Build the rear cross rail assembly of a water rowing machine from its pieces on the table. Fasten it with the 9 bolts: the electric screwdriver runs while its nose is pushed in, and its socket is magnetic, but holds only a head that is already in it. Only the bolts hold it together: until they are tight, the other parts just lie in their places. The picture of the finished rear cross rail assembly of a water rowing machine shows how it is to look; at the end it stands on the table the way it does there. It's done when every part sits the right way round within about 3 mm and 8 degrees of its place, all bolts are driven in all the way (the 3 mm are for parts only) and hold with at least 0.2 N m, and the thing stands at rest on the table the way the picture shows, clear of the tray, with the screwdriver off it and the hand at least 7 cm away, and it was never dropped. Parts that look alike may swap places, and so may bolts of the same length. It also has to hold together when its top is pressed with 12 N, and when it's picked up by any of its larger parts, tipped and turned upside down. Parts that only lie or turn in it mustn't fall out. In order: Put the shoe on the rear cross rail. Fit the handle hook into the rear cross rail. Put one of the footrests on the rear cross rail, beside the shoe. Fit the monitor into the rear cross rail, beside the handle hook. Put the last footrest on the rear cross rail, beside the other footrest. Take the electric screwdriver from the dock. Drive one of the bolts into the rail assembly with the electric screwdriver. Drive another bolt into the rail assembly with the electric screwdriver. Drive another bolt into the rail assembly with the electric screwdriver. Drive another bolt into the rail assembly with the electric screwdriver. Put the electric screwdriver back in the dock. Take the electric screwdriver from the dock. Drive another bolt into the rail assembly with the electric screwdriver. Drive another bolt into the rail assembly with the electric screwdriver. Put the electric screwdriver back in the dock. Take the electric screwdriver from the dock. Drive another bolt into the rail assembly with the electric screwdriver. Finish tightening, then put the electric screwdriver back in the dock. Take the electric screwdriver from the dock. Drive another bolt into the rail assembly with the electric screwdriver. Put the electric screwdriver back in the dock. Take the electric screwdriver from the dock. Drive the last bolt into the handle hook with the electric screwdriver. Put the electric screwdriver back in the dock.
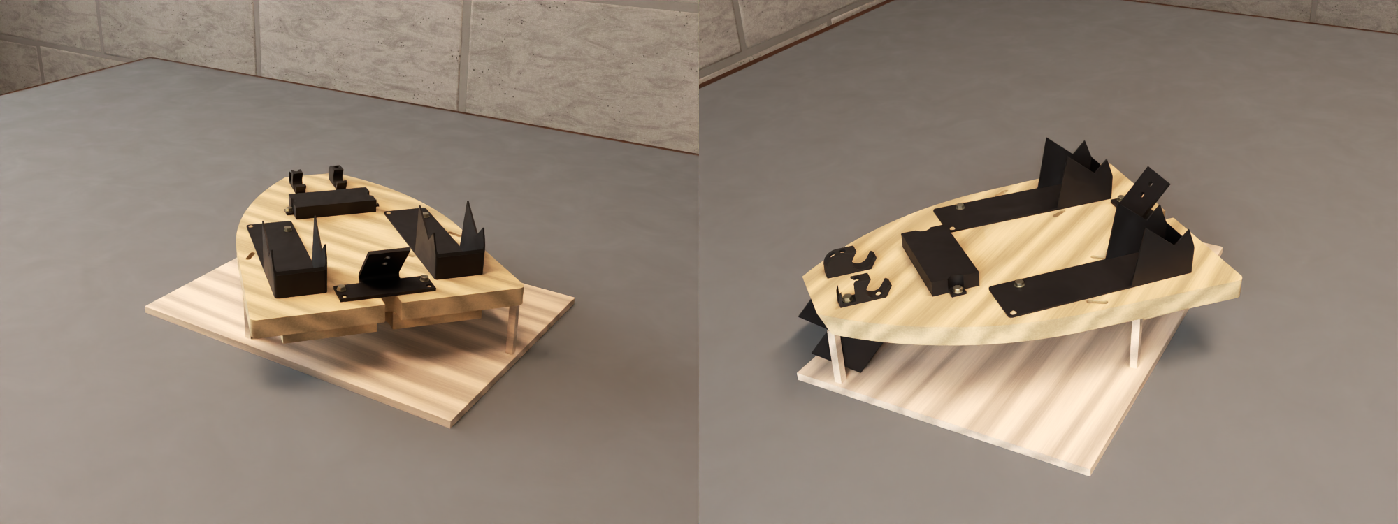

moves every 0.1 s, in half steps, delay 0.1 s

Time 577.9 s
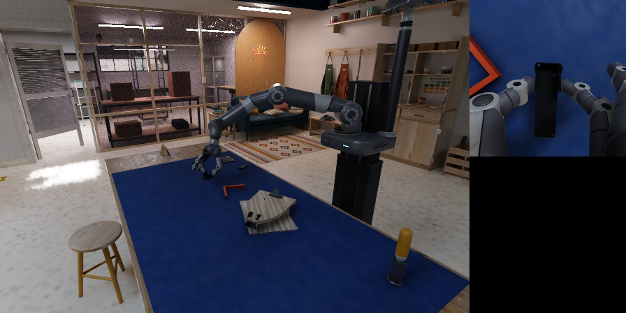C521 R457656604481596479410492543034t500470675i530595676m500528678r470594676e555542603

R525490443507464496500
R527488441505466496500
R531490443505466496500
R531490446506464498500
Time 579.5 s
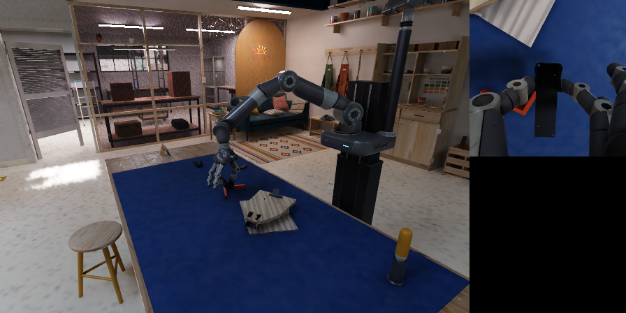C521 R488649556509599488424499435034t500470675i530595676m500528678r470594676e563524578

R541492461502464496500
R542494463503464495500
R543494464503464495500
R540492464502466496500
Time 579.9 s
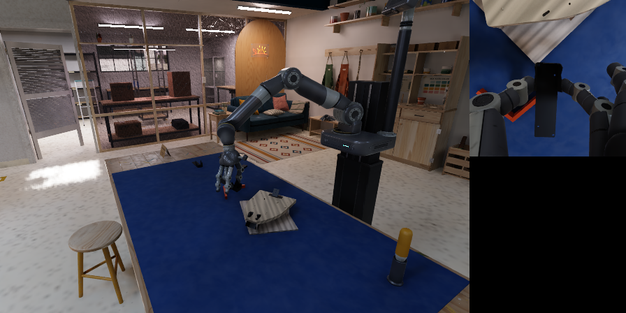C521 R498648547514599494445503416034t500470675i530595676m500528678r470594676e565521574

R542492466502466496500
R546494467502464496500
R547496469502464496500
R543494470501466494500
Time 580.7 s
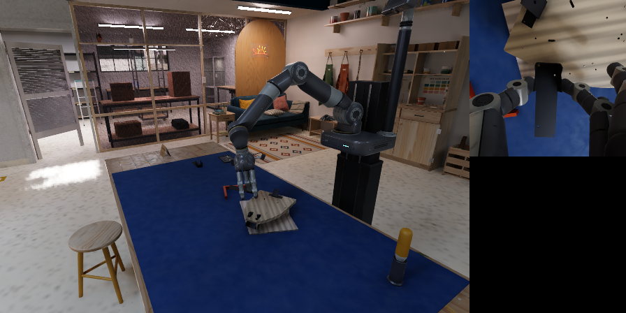C521 R517645533521598506498506400034t500470675i530595676m500528678r470594676e571515567

R546498480501466494500
R544498481502464493500
R543496480502464493500
R543496480501466494500
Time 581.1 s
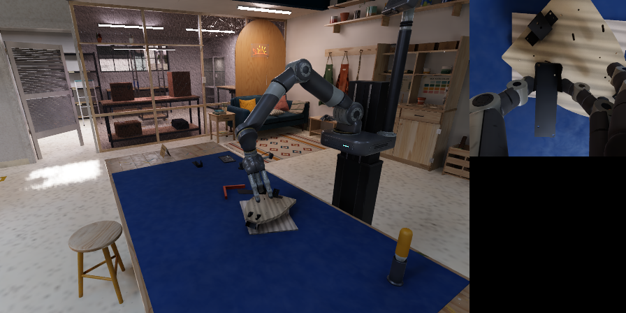C521 R527644529523597513526506404034t500470675i530595676m500528678r470594676e574513564

R544498484501466494500
R545500486502464493500
R547500485501466492500
R545500486501466492500
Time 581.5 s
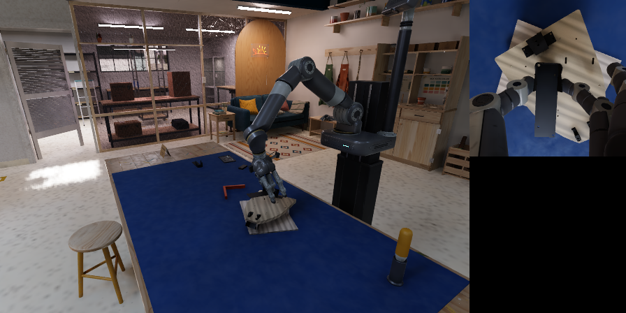C521 R537644525523595520551505414034t500470675i530595676m500528678r470594676e576511561

R542500488502466493500
R542502488502466493500
R542506491501466492500
R540512495502468490500
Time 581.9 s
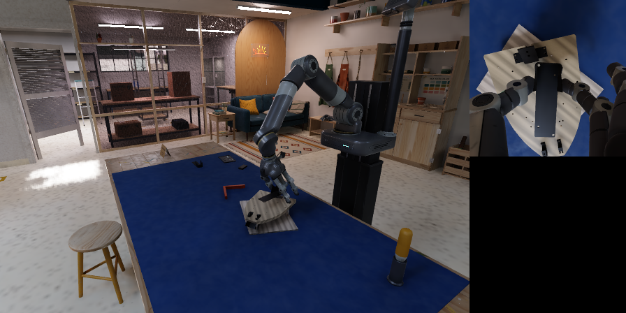C521 R547644523522594526572502431034t500470675i530595676m500528678r470594676e579510558

R533520496502472493500
R525528495501480494500
R513528497500488497500
R506526501
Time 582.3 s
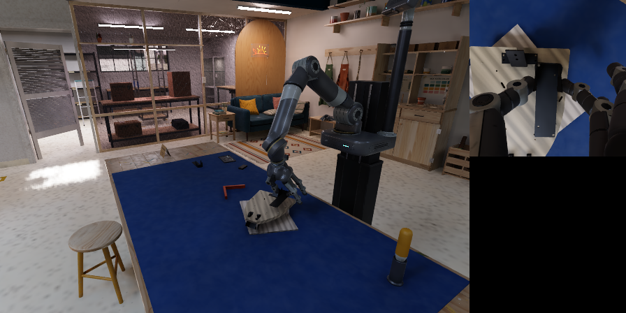C521 R554649522521592532584499446034t500470675i530595676m500528678r470594676e578513554

R501520502
R500510500
R499504498
hold
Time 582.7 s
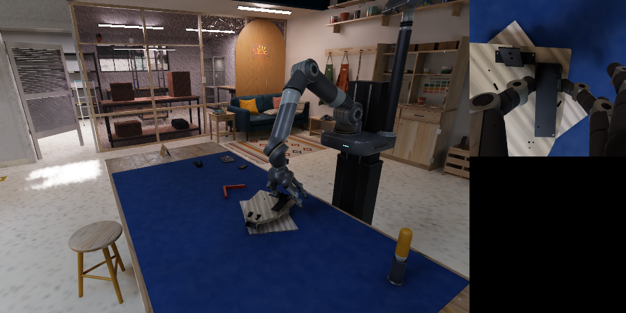C521 R554653522521592532585499447034t500470675i530595676m500528678r470594676e577514554

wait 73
Rm500485495
hold
hold
hold
hold
hold
hold
hold
hold
hold
hold
hold
hold
hold
hold
hold
hold
hold
hold
hold
hold
hold
hold
hold
hold
hold
hold
hold
hold
hold
hold
hold
R501500502
R501502502499500498500
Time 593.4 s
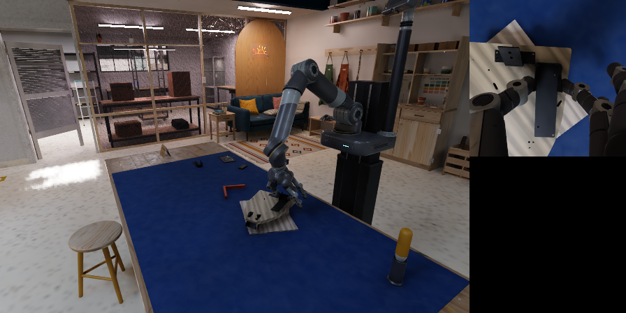C521 R554653522521592532585499447034t500470675i530595676m500527678r470594676e577515554

R501504502
R501508502
R501508502
R501506502
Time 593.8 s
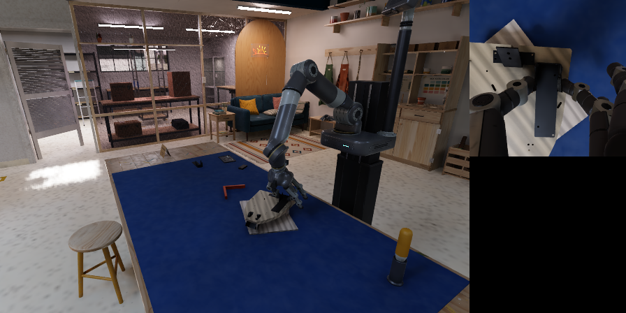C521 R554654522522592531585498447034t500470675i530595676m500527678r470594676e577515554

R500504500
R500502500
hold
hold
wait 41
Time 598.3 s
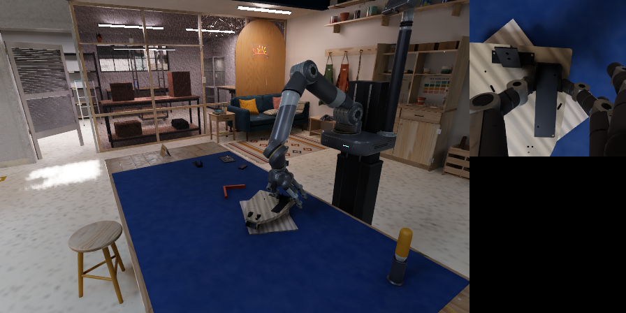C521 R554655522522592531585498447034t500470675i530595676m500527678r470594676e576516554

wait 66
Rt500506499m500490498
Rt500501500m500498500
Rt500499500m500501500
Rt500498500m500502500
Rt500496500m500503500
hold
Rt500498500i500502499m500502500r500502499
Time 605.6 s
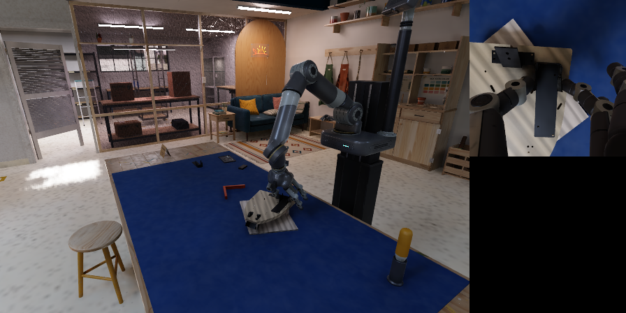C521 R554655522522592531585498447041t500467676i530595676m500531678r470594676e576516554

Ri500515492r500514493
Ri500517491m500501500r500517491
R500498500i500516490r500521488
R497492497t500499500i500515489m500501500r500515490
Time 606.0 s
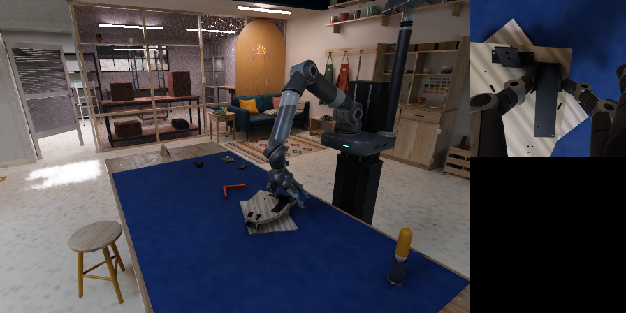C521 R554655522522592531585498447043t500466676i530609669m500532678r470608669e576516554

R495480494i500513490r500513490
R494468489i500510492
R491456486
R493454485i500503498
